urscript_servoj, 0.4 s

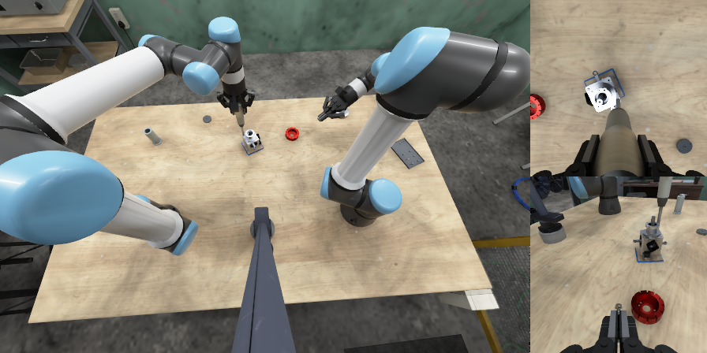R joints -24 13 113 74 56 26, 459 -300 145, -38 78 -50, 91 41 -4, 2. L joints 29 2 103 105 90 29, 429 65 250, 1 0 -100, 0 100 0, 37. Camera -103 -4 839, 38 -2 -92, -6 -100 0
servoj([-0.4120, 0.2351, 1.9725, 1.2895, 0.9781, 0.4523]) # right
rq_move(250) # right
servoj([0.5014, 0.0309, 1.7924, 1.8279, 1.5729, 0.4994]) # left
rq_move(143) # left

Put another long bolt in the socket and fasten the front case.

servoj([-0.2686, 0.3715, 1.8509, 1.0633, 0.7829, 0.3289]) # right
rq_move(255) # right
servoj([0.5007, 0.0316, 1.8034, 1.8388, 1.5729, 0.4983]) # left
rq_move(172) # left
